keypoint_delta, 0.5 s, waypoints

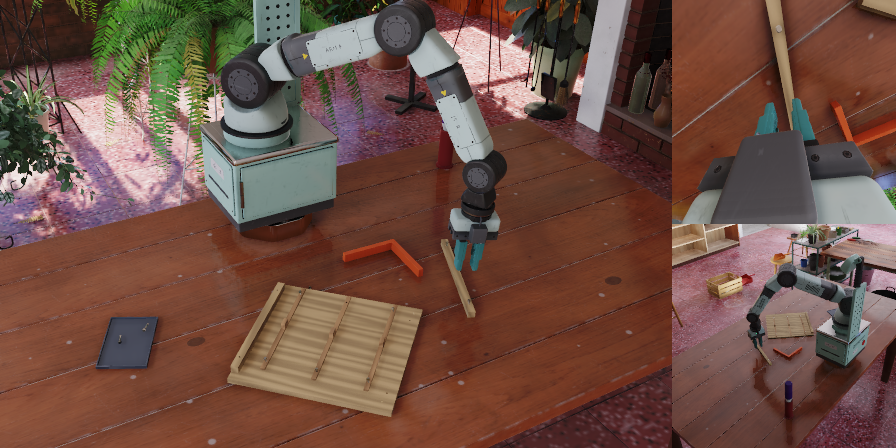R 296 1013 1447, -7 100 -1, -99 -7 -11, 24. Camera 1068, 1 54 84, 100 -2 0

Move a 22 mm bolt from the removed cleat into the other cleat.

R506477476487499524505501504
